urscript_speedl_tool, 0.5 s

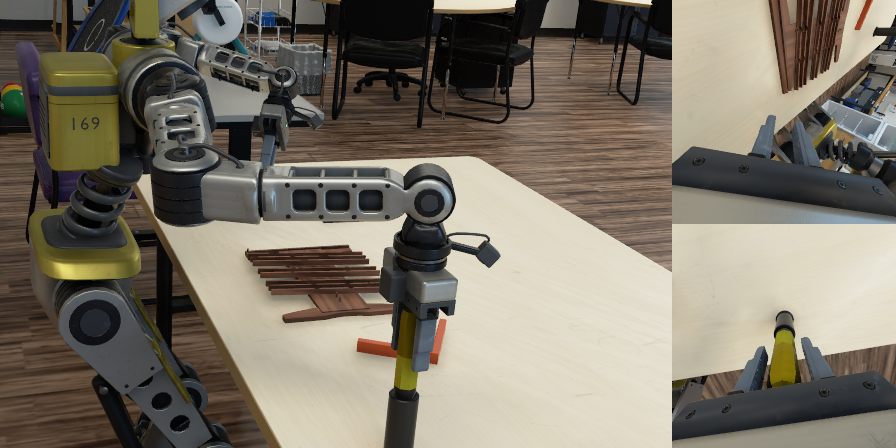R 132 552 1062, 0 100 1, 38 1 -93, 47. L -106 578 1889, -11 71 -70, -10 -71 -70, 24. Base. Camera 1481, 2 34 94, 100 -7 0

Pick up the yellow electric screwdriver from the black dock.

speedl(in_tool([0.000, 0.000, -0.001, 0.00, 0.00, 0.00]), a=5) # right
rq_move(207) # right
speedl(in_tool([0.000, 0.000, 0.000, 0.00, 0.00, 0.00]), a=5) # left
rq_move(199) # left
set_base([0.000, 0.000, 0.000])
